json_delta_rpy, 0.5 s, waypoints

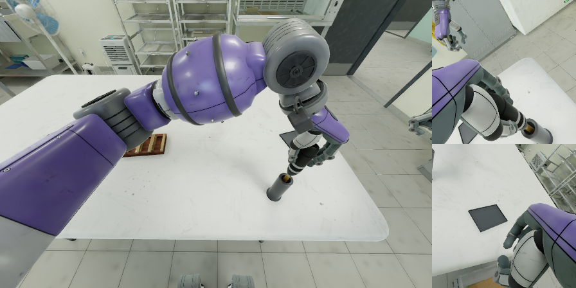R 443 -553 954, 0 0 -100, 66 75 0, 5, tips 18 32 107, 18 62 108, 7 43 75, -10 41 66. L 364 -194 972, -2 1 -100, 2 100 1, 22, tips 15 -24 125, 24 -62 125, 7 -61 125, -11 -44 55. Base. Head 0 50. Camera 183 0 1237, 64 0 -77, 0 -100 0

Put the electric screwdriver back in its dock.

{"right": {"position": {"x": -0.1, "y": 0.0, "z": 0.0}, "thumb": {"thumb_x": -0.6, "thumb_y": 0.2, "thumb_z": -0.5}, "index": {"index_x": -0.3, "index_y": 0.1, "index_z": -0.1}, "middle": {"middle_x": 0.0, "middle_y": 0.0, "middle_z": 0.1}, "ring": {"ring_x": 0.0, "ring_y": 0.0, "ring_z": 0.1}}, "left": {"position": {"x": -1.4, "y": -0.4, "z": -36.7}, "grip": 0.08, "thumb": {"thumb_x": 2.1, "thumb_y": -22.9, "thumb_z": -6.9}, "index": {"index_x": -2.6, "index_y": 10.1, "index_z": -3.1}, "middle": {"middle_x": -1.3, "middle_y": 13.7, "middle_z": -6.8}, "ring": {"ring_x": 0.0, "ring_y": -0.1, "ring_z": 0.0}}, "base": {"forward": 0.0, "left": 0.1, "turn_left": 0.0}}
